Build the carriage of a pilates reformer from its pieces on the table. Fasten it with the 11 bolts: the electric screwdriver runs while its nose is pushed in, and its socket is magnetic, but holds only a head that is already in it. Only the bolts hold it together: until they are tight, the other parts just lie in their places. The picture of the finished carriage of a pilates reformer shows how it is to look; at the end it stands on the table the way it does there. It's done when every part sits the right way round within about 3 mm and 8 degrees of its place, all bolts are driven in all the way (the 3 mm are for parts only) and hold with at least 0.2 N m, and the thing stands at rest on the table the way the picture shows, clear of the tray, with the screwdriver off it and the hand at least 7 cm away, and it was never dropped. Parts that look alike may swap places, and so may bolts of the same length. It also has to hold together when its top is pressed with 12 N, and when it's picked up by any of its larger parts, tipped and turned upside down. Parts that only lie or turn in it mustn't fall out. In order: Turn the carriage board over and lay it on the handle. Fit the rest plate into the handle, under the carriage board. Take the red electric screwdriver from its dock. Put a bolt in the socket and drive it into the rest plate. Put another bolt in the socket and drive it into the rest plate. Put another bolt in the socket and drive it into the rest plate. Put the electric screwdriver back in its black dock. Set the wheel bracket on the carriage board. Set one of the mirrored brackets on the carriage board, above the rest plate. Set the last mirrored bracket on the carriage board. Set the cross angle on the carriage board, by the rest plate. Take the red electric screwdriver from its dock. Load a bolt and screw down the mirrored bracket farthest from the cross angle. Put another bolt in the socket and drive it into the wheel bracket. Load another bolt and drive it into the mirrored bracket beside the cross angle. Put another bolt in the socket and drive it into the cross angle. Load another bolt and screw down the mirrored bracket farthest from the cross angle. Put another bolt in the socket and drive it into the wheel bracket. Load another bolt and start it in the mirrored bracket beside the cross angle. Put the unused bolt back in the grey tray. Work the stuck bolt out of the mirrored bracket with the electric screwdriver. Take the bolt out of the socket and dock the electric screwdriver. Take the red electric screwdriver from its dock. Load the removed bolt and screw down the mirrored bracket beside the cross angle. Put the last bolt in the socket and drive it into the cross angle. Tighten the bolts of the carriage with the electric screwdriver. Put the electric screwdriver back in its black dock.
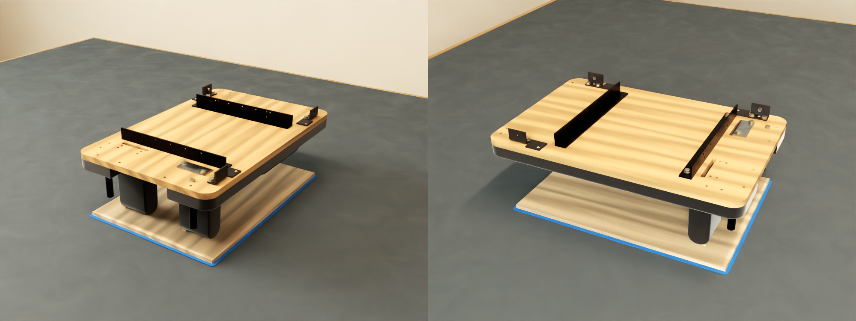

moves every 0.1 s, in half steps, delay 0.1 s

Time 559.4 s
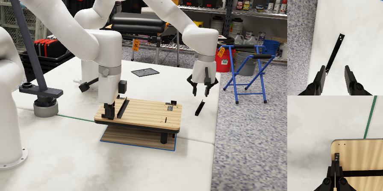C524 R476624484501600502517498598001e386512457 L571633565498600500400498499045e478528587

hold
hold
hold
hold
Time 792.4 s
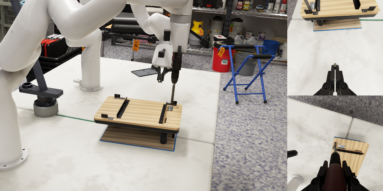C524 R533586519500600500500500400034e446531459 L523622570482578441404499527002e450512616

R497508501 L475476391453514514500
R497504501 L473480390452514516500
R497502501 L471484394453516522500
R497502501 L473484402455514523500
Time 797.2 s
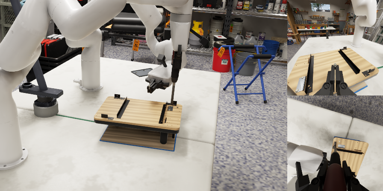C524 R533585519500600500500500400034e446531459 L512614525451519415413499549002e468527576

hold
hold
hold
hold
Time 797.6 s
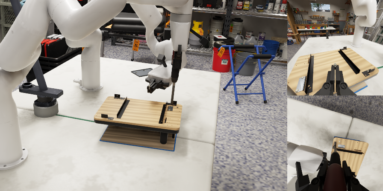C524 R533585519500600500500500400034e446531459 L512614525451519415413499549002e468527576

hold
hold
hold
hold
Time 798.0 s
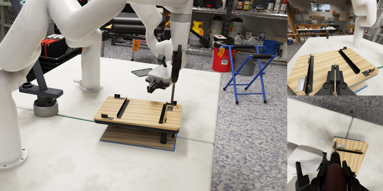C524 R533585519500600500500500400034e446531459 L512614525451519415413499549002e468527576

hold
hold
hold
hold
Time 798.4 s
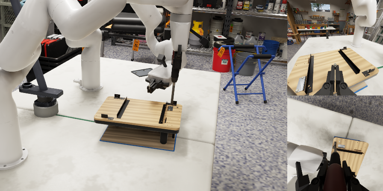C524 R533585519500600500500500400034e446532459 L512614525451519415413499549002e468527576

hold
hold
hold
hold
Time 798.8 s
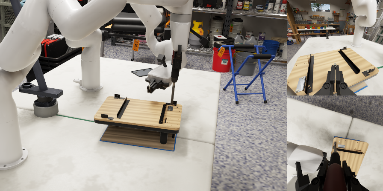C524 R533585519500600500500500400034e446532459 L512614525451519415413499549002e468527576

hold
hold
hold
hold
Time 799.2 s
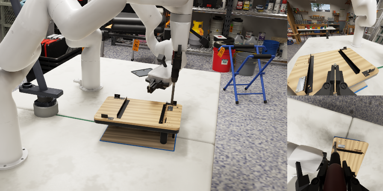C524 R533585519500600500500500400034e446532459 L512614525451519415413499549002e468527576

hold
hold
hold
hold
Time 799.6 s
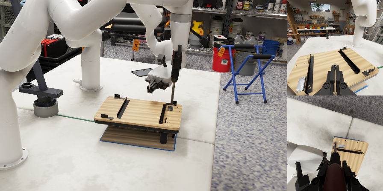C524 R533585519500600500500500400034e446532459 L512614525451519415413499549002e468527576

hold
hold
hold
hold
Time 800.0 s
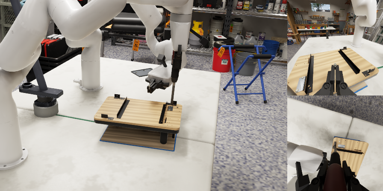C524 R533585519500600500500500400034e446532459 L512614525451519415413499549002e468527576

hold
hold
hold
hold
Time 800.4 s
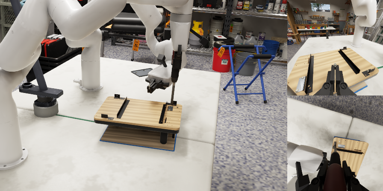C524 R533585519500600500500500400034e446532459 L512614525451519415413499549002e468527576

hold
hold
hold
hold
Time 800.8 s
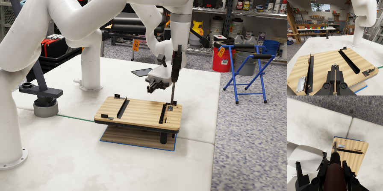C524 R533585519500600501500501400034e446532459 L512614525451519415413499549002e468527576

hold
hold
hold
hold
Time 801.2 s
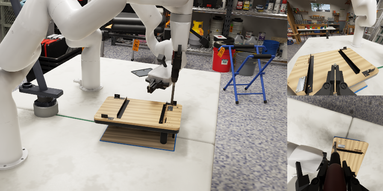C524 R533585519500600501500501400034e446532459 L512614525451519415413499549002e468527576

hold
hold
hold
hold
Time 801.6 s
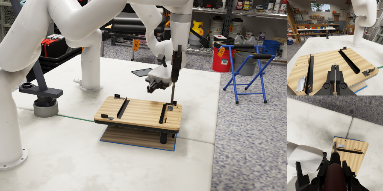C524 R533585519500600501500501400034e446532459 L512614525451519415413499549002e468527576

hold
hold
hold
hold
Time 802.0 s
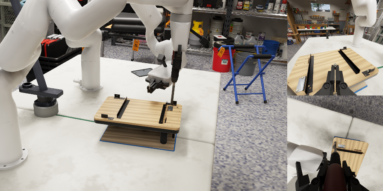C524 R533585519500600501500501400034e446532459 L512614525451519415413499549002e468527576

hold
hold
hold
hold
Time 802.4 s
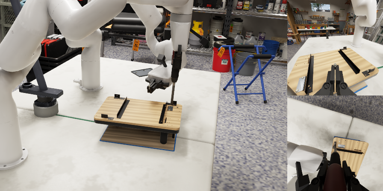C524 R533585519500600501500501400034e446532459 L512614525451519415413499549002e468527576

hold
hold
hold
hold
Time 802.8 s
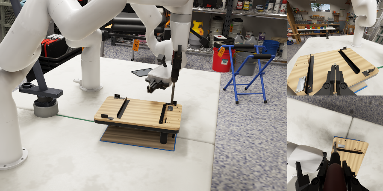C524 R533585519500600500500500400034e446532459 L512614525451519415413499549002e468527576

hold
hold
hold
hold
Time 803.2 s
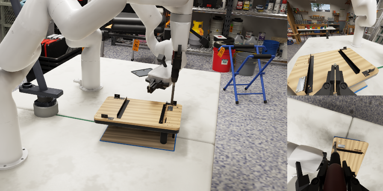C524 R533585519500600501500501400034e446532459 L512614525451519415413499549002e468527576

hold
R500496500
R500494500
R498488499
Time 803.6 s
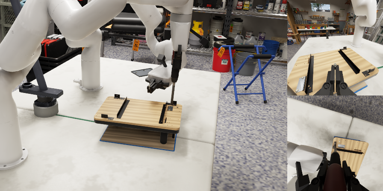C524 R533585519499600501500501400034e446532459 L512614525451519415413499549002e468527576

R498482499
R500472500
R496470500
R490468497
